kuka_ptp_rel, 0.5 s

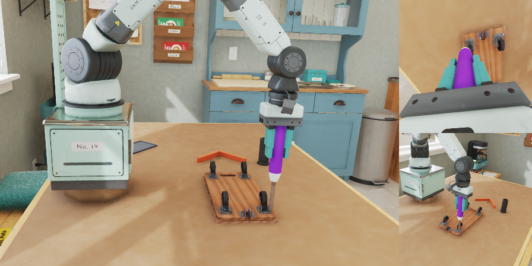R joints 41 44 29 101 -30 43 -85, 465 -206 181, -1 -1 -100, -100 3 1, 32. Camera 144 -1026 453, 14 95 -26, 99 -14 4

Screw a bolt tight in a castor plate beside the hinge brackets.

PTP_REL {A1 -0.12, A2 0.54, A3 -0.34, A4 0.04, A5 -0.32, A6 -0.58, A7 0.14}
GRIP(0.4)
